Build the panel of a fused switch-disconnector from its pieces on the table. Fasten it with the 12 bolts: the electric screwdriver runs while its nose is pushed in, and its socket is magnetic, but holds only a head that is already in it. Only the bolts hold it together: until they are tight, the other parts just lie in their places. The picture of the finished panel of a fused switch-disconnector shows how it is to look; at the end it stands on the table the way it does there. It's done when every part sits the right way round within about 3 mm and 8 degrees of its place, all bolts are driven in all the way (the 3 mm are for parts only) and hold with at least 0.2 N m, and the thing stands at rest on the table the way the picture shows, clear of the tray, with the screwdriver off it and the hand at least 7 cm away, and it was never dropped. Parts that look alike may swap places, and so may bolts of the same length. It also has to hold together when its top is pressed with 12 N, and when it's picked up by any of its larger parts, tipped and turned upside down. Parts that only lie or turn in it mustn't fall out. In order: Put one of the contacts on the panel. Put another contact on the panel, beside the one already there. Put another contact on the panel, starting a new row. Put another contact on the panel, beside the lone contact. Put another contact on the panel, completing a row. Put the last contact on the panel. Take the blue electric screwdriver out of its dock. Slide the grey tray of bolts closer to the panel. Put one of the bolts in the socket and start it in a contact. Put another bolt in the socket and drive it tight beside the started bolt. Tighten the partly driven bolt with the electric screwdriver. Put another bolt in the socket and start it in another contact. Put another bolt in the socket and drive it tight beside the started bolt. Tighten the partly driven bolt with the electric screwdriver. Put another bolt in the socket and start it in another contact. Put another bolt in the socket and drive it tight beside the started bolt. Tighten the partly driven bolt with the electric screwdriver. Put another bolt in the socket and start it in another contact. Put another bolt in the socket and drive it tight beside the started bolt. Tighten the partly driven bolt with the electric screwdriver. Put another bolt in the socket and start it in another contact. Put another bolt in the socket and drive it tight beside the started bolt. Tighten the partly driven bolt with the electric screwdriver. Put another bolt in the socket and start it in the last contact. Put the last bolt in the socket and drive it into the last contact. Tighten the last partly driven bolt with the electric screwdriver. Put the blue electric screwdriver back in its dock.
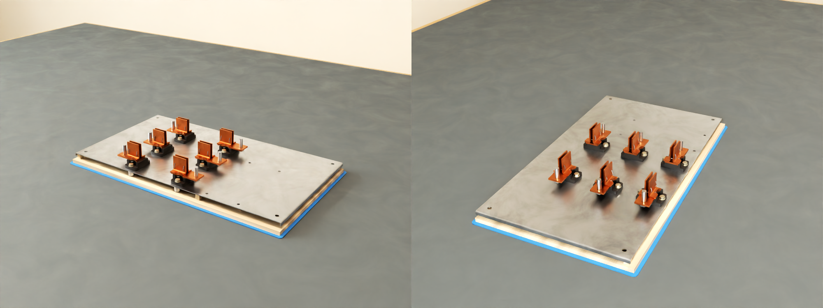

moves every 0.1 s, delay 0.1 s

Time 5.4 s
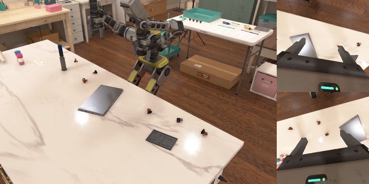C533 R425650671500600500571500429110e420628735 L506663602500600500571500430110e565627639

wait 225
R500496500 L500496500
R500490500e500490500 L500490500e500490500
R500483500e499482501 L500483500e501482500
R500478500e498477501 L500479500e501477499
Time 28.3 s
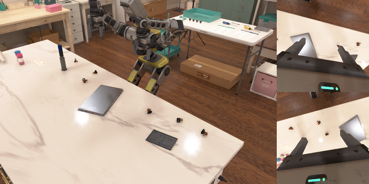C533 R425647671500600500571500430110e421626735 L506660602500600500571500430110e565625639

R500475500e499474500 L500475500e501474500
R500470500e499469500 L500470500e500469500
R500467500e498465501 L500466500e501465499
R500465500e496462501 L500465500e502462497
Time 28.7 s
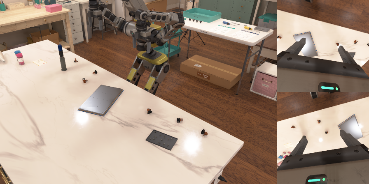C533 R424635671500600500571500429110e421616735 L506648602500600500571500430110e565614639

R500465499e492460500 L500465500e504460495
R500466499e489459501 L500467500e506458493
R500468499e485459501 L500469500e508458491
R500472499e482461501 L499473500e509460489
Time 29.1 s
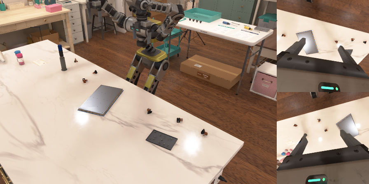C533 R424620671500600498571499430110e425603735 L506633602499600500571500430110e563602641

R500476498e480465500 L499477500e510463488
R500482498e479470500 L499483499e511467487
R500488498e479477500 L500489499e511474488
Re481484501 Le510482489
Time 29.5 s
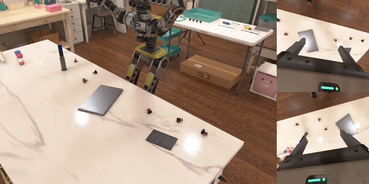C533 R425611671500600499571499430110e425593735 L506624602499600500571500430110e563592641

Re486490501 Le507489491
hold
hold
hold
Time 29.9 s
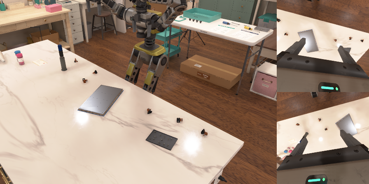C533 R425611671500600500571500429110e420588735 L506624602500600500571500430110e565587639

hold
hold
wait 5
B500500502
R502500498500499500500 L503500500500499500500 B500500509
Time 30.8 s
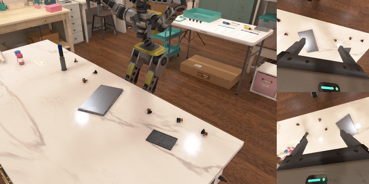C533 R425611671500600500571500430110e420589735 L506624602500600500571500430110e565587639

R505500494500498500500 L509500499500498500500 B500500517
R508500490500497500500 L515500499500497500500 B500500526
R509499489500497500500 L518500499500497500500 B500500535
R510500489500496500500 L519500500500496500500 B500500543
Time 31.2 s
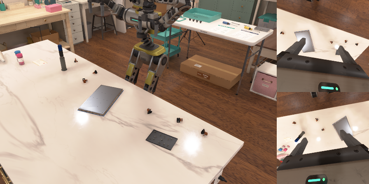C533 R431611663500600500577500436110e422589729 L518624602500600500577500436110e573588642

R511500489500496500500 L519500501500496500500 B500500550
R511500490500497500500 L517499502500497500500 B500500557
R510500491500497500500 L516499502500497500500 B500500563
R510500493500497500500 L514500503500497500500 B500500568
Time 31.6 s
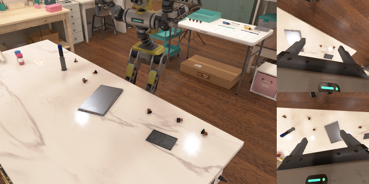C533 R449611647500600500589500454110e430589711 L547624606500600500589500454110e592590653

R509499494499497500500 L513500504500497500500 B500500573
R508499495499497500500 L511500504500497500500 B500500577
R508500497e510497499 L509500504 B500500580
R507500498500498500500 L507500504500498499500 B500500582
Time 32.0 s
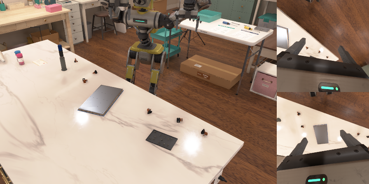C533 R475611633500600500598500479110e443589692 L581624619499600499598500479110e613593675

R504499499 L505500503 B500500583
R502500499 L503499502 B500500583
B500500582
B500500580
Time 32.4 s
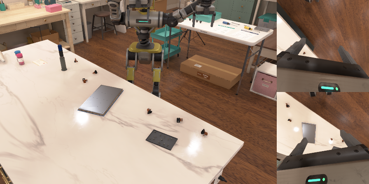C533 R504611627500600500600500505110e459589676 L610624641500600500600500505110e627594702

R498500501 L498500499 B500500577
R496500501500501500500 L496500496500501500500 B500500574
R494499500500502500500 L495500494 B500500569
R493500499 L495500493500502500500 B500500564
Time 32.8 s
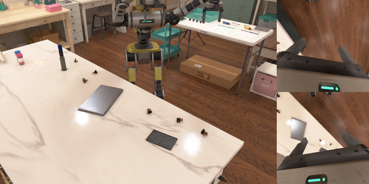C533 R529611628500600500596500527110e475589665 L629624664500600500596500527110e632594729

R491500499500502500500 L494500492500503500500 B500500558
R490500498500503500500 L493499490500503500500 B500500551
R488500497500503500500 L493499488500502500500 B500500543
R487500497500503500500 L493500486500503500500 B500500535
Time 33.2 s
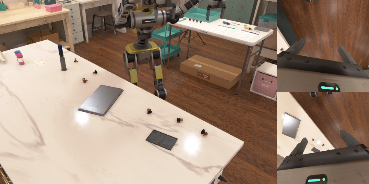C533 R544611630500600500592500539110e485588658 L638624680500600500592500539110e631592747

R486500496500504500500 L492500485500504500500 B500500528
R486500496500504500500 L492500484500504500500 B500500519
R486500496500503500500 L492500483500503500500 B500500510
R485500496500503500500 L491500483500504500500 B504500503
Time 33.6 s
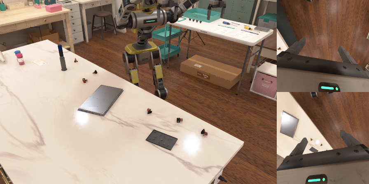C533 R546611631500600500591500541110e486588654 L639624683500600500591500541110e628589751

R486500496500504500500 L492500485500504500500 B515500500
R491500497 L495501488 B531500499
R496501496 L498502491 B545500499
R500502496501501500500 B553500499
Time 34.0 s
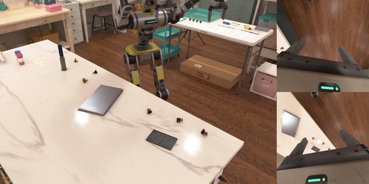C533 R544610622500600499593500538110e483588646 L640624669500600499593500538110e629587741

R500501499 L500500499500501500500 B555500499
L500499500 B552500499
L500499501500500500500 B543500500
B528500500
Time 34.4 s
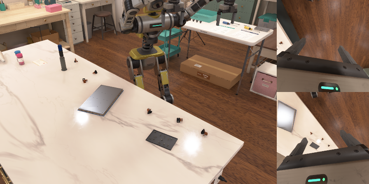C533 R553611600500600500593500536110e491588625 L648624646500600500593500537110e637587718

L500499503 B512500499
R498498503 L499499502 B503500496
R495498501499501500500 L497499498500501500500 B502500489
R491500497500502500500 L494500490500502500500 B506500479
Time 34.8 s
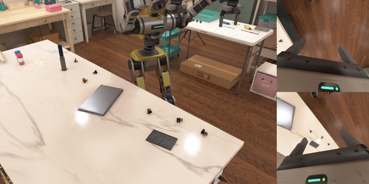C533 R553610595500600500593500536110e494588617 L649624641500600500593500536110e640587710

R487501495500503500500 L492501484500503500500 B510500470
R485501496500504500500 L490501483500504500500 B514499461
R485500499500504500500 L489500484500504500500 B517499453
R485500499500504500500 L489500485500504500500 B519499446
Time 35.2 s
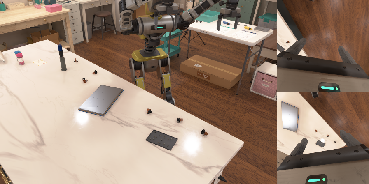C533 R538610588500600499598500521110e483588617 L640624619500600500598500522110e640586693

R486500499500504500500 L490500486500504500500 B521499440
R488500500500503500500 L490500489500503500500 B523499434
R488500501501503500500 L490500491500503500500 B525499428
R489500502501503500500 L490500492500503500500 B526498424
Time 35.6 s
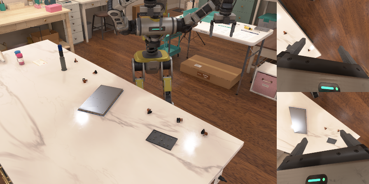C533 R514611580500600499600500498110e465588618 L620624586500600500600500498110e634585660

R491500502500502500500 L491500493500502500500 B527498421
R493500502500501500500 L492499495499502500500 B527498419
R495500502500501500500 L494500497 B528498417
R497500502500501500500 L496500499500501500500 B528497417
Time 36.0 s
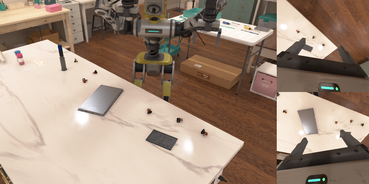C533 R484611577500600500596500471110e446589626 L588624554500600500596500471110e621584622

R498500501 B528498418
R500500500 L500500500 B527498420
R503499499 L504500501 B526498423
R504500498500499500500 L506500501500499500500 B525498427
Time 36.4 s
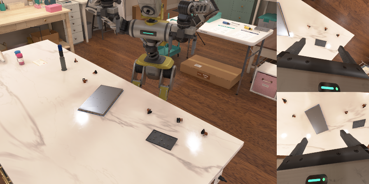C533 R457611580500600500586500448110e431589637 L552624533500600500585500448110e600584590

R504500497 L507500501500498500500 B524499432
R505500495500498500500 L509500501499498500500 B521499438
R506500493500497500500 L511500501499498500500 B519499444
R507500493500497500500 L512499502500497500500 B517499451
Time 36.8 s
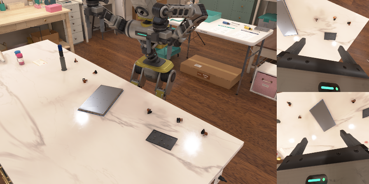C533 R438611585500600500575500434110e423589647 L523624522500600500575500434110e580584568

R507500492500497500500 L514500501500497500500 B514499459
R508500490500497501500 L516500499500497500500 B511500467
R510499490500497501500 L518499499500496500500 B508500476
R510499488500496500500 L519500499500496500500 B505500485
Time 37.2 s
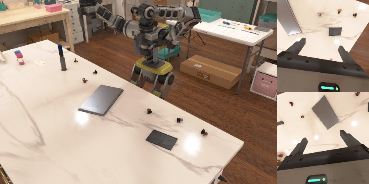C533 R429611587500600500570500429110e421589651 L509624518500600500570500429110e569585558

R510500487500496500500 L519500499500496500500
R510500488500496500500 L519500499500496500500
R508500491500497500500 L516500499500497500500
R504500495500498500500 L509500500500498500500
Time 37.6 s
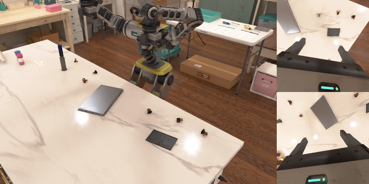C533 R431611583500600500573500432110e424589647 L515624517500600500573500432110e572586556

R501500498 L503500500
R500500499
hold
hold
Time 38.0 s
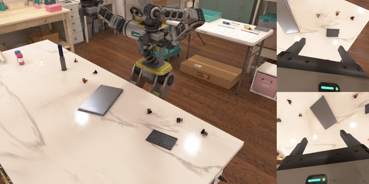C533 R432610582500600500574500433110e425589646 L516624517500600500574500433110e574587557

hold
hold
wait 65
R499508502
R498519505e488503512
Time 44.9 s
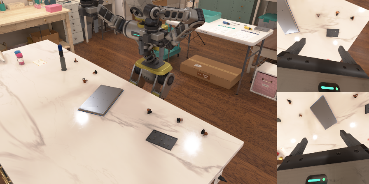C533 R432611582500600500574500433110e425589646 L516624517500600500574500433110e574587557

R496534510
R494544514
R492550515
R493550515
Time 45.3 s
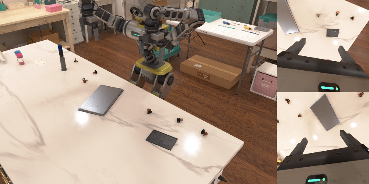C533 R430626587500600500574500433110e416593652 L516624517500600500574500433110e574587556

R495550514e480519519
R495551513
R494552513
R493552514
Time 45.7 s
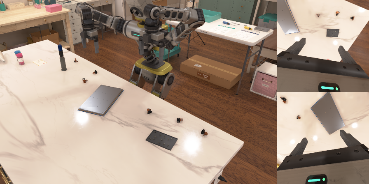C533 R427649592500600500574500433110e407602660 L516624517500600500574500433110e574587556

R493550515e487519514
R494549515
R495549514
R496550514
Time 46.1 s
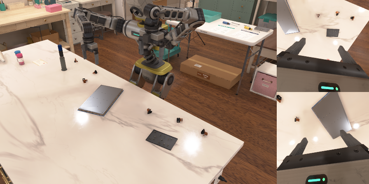C533 R424670599500600500574500433110e401611666 L516624517500600500574500433110e574587556

R495550513
R494549513e494519508
R494546513
R494541512
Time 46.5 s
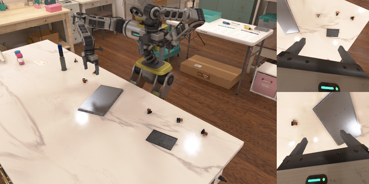C533 R422692604500600500574500433110e397620670 L516624517500600500574500433110e574587556

R494531510
R495519507
R497509504
hold
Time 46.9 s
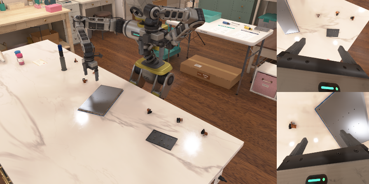C533 R420704608500600500574500433110e396627672 L516624517500600500574500433110e574587556

hold
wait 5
L501502499499501500500
L502504497499502500500
L503507495498503500500
